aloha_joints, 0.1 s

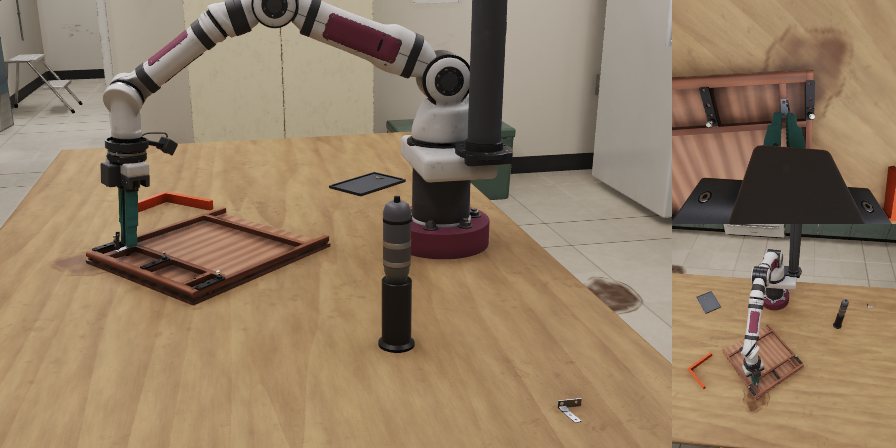R joints 3 60 65 -15 59 -53, 539 -28 797, 8 1 -100, 55 -84 4, 6. Camera 360 1285 1254, -13 -94 -33, -99 14 -2
[0.059, 1.042, 1.139, -0.254, 1.031, -0.924, 0.08]

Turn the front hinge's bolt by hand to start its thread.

[0.054, 1.045, 1.142, -0.259, 1.024, -0.519, 0.04]
